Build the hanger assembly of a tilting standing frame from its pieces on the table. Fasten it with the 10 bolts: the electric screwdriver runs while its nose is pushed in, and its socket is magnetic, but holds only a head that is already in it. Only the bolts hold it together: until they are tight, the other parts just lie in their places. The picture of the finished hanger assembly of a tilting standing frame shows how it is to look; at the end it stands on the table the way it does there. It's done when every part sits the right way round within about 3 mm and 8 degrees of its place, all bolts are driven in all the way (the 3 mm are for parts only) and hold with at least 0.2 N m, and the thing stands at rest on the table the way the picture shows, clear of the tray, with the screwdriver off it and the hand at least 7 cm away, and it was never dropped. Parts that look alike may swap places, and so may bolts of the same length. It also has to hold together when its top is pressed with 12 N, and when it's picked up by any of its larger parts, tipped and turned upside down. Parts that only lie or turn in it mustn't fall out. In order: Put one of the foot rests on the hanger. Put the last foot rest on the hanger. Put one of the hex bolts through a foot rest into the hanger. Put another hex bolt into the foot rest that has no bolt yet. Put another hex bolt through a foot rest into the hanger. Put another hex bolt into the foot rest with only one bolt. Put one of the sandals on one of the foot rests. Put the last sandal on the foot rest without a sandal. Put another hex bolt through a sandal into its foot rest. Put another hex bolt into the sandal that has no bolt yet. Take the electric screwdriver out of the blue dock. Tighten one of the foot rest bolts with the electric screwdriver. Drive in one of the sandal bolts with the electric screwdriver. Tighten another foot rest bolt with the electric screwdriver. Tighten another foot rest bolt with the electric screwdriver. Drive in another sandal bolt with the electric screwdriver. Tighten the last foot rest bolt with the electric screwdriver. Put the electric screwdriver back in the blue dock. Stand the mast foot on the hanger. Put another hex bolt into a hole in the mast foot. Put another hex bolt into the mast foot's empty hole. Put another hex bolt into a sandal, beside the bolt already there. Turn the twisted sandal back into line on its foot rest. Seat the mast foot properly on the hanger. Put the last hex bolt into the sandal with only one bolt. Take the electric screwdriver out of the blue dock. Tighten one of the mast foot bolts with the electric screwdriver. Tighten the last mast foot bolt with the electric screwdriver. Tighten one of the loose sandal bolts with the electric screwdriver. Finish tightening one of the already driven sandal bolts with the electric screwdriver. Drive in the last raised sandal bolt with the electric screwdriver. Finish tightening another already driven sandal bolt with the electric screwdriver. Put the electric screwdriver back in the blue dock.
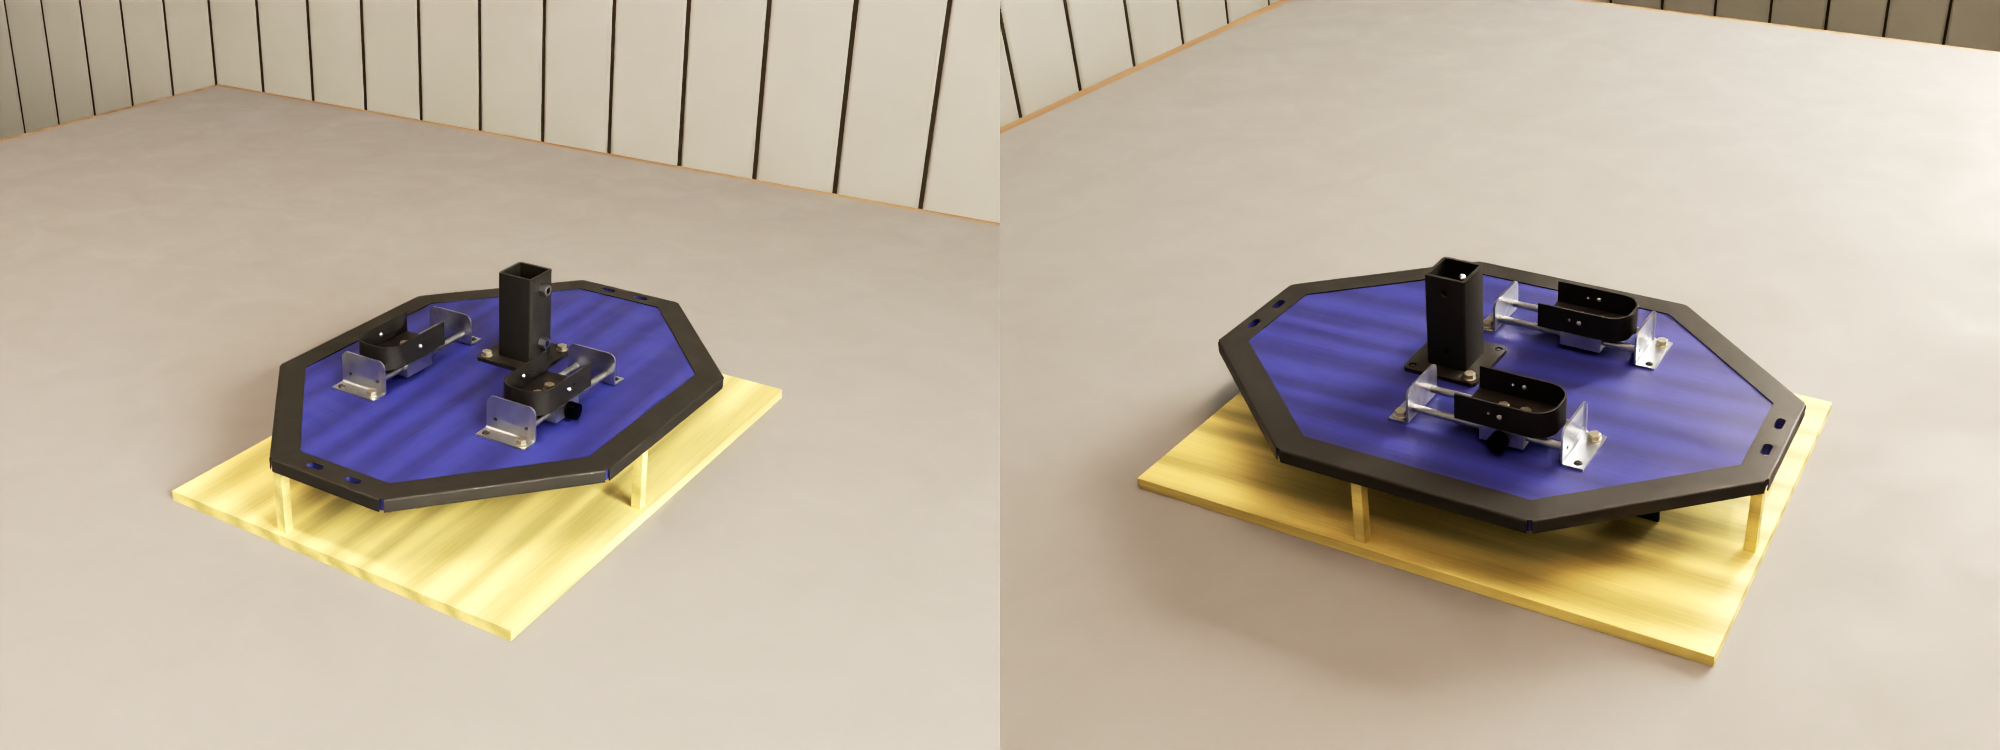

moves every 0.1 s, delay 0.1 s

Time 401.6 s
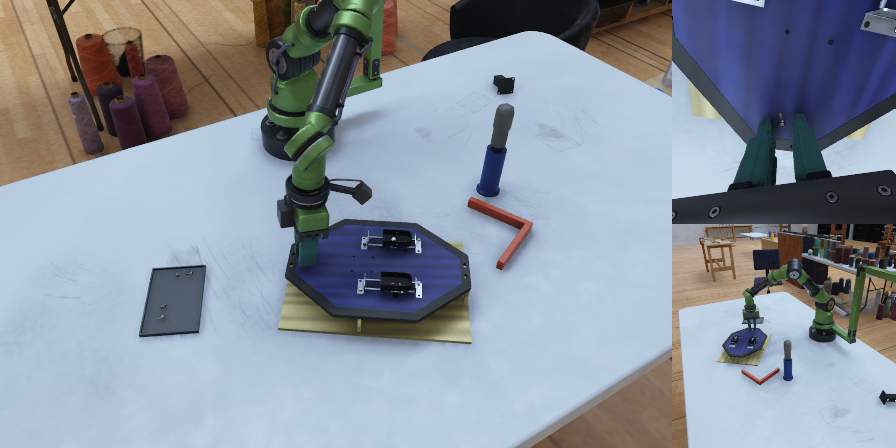C543 R482680422497600499528500404020e506583486

R503495501507500476500
R503495501508500471500
R503494500509501468500
R502494500510501465500
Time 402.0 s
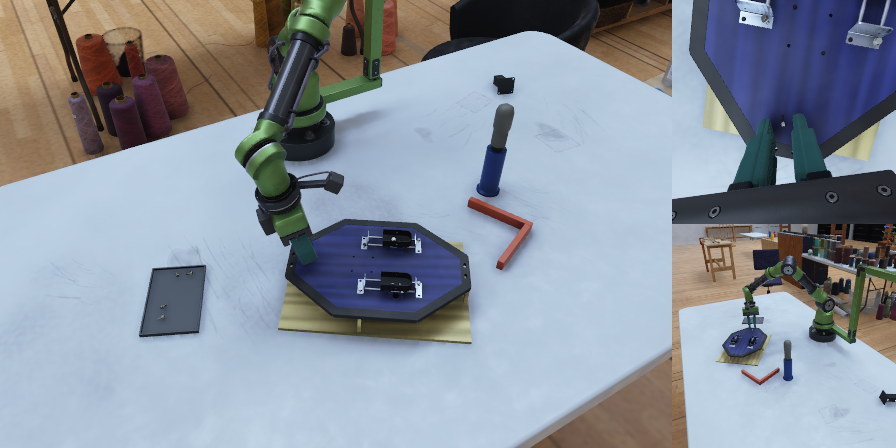C543 R484678422531595509528500404020e494583480

R502495500510501463500
R501496500510501463500
R501498501510500463500
R501499501510500464500
